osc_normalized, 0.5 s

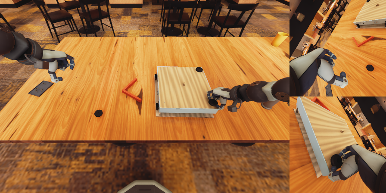R 490 -321 75, 0 2 -100, 91 41 1, 23, tips 13 15 90, 13 63 91, 5 38 53, -9 37 47. L 474 271 263, 0 0 -100, -97 26 0, 31, tips 13 -9 91, 13 -70 92, 5 -37 62, -8 -34 55. Base. Head 0 50. Camera 130 0 556, 64 0 -77, 0 -100 0

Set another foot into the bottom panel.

[-0.006, 0.005, -0.017, -0.013, 0.001, 0.000, 0.80, 0.000, 0.000, 0.000, 0.000, 0.000, 0.000, 0.000, 0.000, 0.000, 0.000, 0.000, 0.000, 0.000, 0.000, 0.000, 0.000, 0.000, 0.000, 0.23, 0.000, 0.000, 0.000, 0.000, 0.000, 0.000, 0.000, 0.000, 0.000, 0.000, 0.000, 0.000, 0.000, 0.000, 0.000, 0.000, 0.000]
